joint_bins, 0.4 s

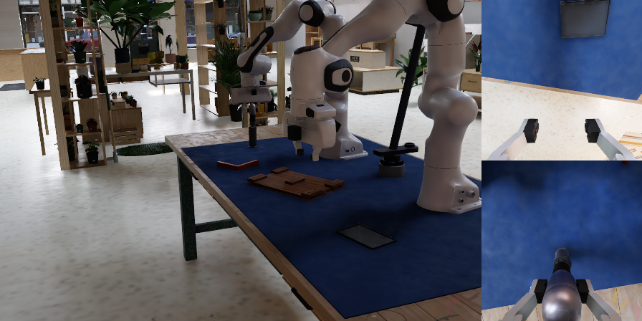R joints -32 2 -23 137 19 59 -147, 344 -693 193, 7 37 -93, 98 -17 0, 34. L joints 14 4 -24 125 2 51 -1, 593 453 260, 0 0 -100, -17 98 0, 56. Camera 1181 1678 610, -30 -92 -26, -95 32 -3

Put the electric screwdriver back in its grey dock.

128 133 128 129 132 123 124 0 128 128 128 128 128 128 128 177
